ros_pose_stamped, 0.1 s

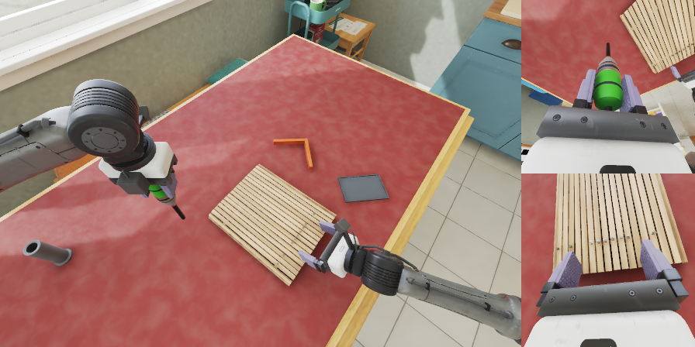R 402 -150 61, 53 66 -53, 78 -63 0, 94. L 440 195 304, -1 0 -100, -1 -100 0, 38. Base. Head 0 58. Camera 229 0 683, 53 0 -84, 0 -100 0
right_pose: {position: {x: 0.4018, y: -0.1500, z: 0.0608}, orientation: {x: -0.791, y: -0.375, z: -0.436, w: 0.209}}
right_gripper: {position: 0.0940}
left_pose: {position: {x: 0.4403, y: 0.1947, z: 0.3044}, orientation: {x: -1.000, y: 0.005, z: 0.003, w: 0.000}}
left_gripper: {position: 0.0377}
base: {forward: 0.0000, left: 0.0000, turn_left: 0.000}
head: {pan: -0.004, tilt: 1.006}

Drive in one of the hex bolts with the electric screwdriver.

right_pose: {position: {x: 0.4026, y: -0.1508, z: 0.0614}, orientation: {x: -0.790, y: -0.375, z: -0.438, w: 0.209}}
left_pose: {position: {x: 0.4437, y: 0.1374, z: 0.3002}, orientation: {x: -0.998, y: 0.069, z: 0.002, w: 0.001}}
left_gripper: {position: 0.0278}
base: {forward: 0.0001, left: 0.0001, turn_left: 0.000}
head: {pan: -0.007, tilt: 1.006}
